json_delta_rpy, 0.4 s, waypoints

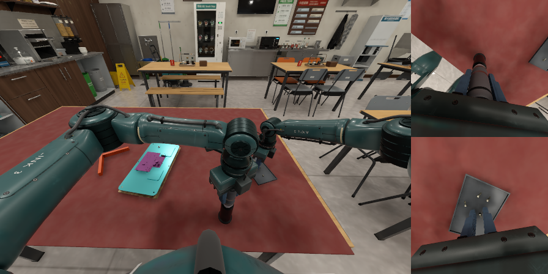R 547 -235 22, 0 -1 -100, 81 -58 1, 16. L 325 -62 142, 0 0 -100, 50 -87 0, 36. Base. Camera 116 2 514, 79 2 -61, 2 -100 0

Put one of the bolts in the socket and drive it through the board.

{"right": {"position": {"x": -12.3, "y": -15.8, "z": 23.1}, "rotation": {"roll": 0.1, "pitch": -0.1, "yaw": 0.0}, "grip": 0.08}, "left": {"position": {"x": 0.1, "y": -0.1, "z": -0.1}, "grip": 0.00}, "base": {"forward": 0.0, "left": 0.1, "turn_left": 0.0}}
